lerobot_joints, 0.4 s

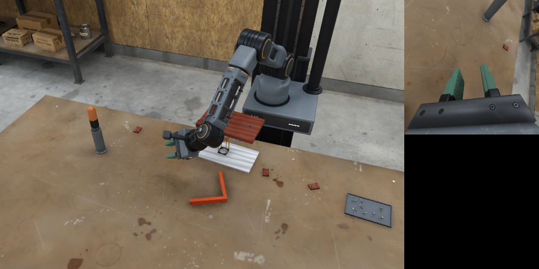R joints 14 47 85 -63 58 75, 562 -273 133, -5 -77 -63, -73 -40 55, 35. Torso joints 460. Base. Camera 1387 123 979, -72 -24 -65, -32 95 0
{"j1.pos": 14.0, "j2.pos": 47.2, "j3.pos": 84.8, "j4.pos": -63.4, "j5.pos": 58.4, "j6.pos": 74.9, "grip.pos": 37, "t1.pos": 459.6, "forward.pos": 0.0, "left.pos": 0.0, "turn_left.pos": 0.0}

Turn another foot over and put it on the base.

{"j1.pos": 7.6, "j2.pos": 50.4, "j3.pos": 78.0, "j4.pos": -46.8, "j5.pos": 68.2, "j6.pos": 55.7, "grip.pos": 37, "t1.pos": 459.6, "forward.pos": 0.1, "left.pos": 0.0, "turn_left.pos": 0.0}
